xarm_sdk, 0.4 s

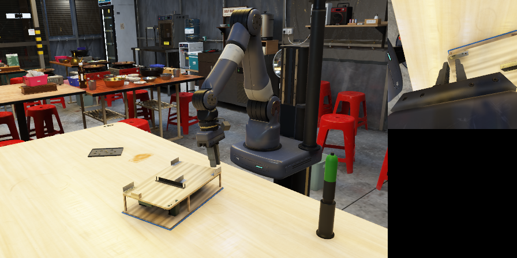R 410 87 857, -5 16 -99, 95 30 0, 17. Base. Camera 1184 949 1332, -60 -75 -29, -78 63 -3
arm.set_servo_cartesian([409.6, 87.3, 857.4, 179.8, -9.7, 107.6])
arm.set_gripper_position(131)
base.move(0.0, 0.0, 0.0)

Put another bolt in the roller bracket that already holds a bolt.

arm.set_servo_cartesian([419.2, 29.0, 866.7, 181.8, -2.0, 105.8])
base.move(0.0, 0.2, 0.0)
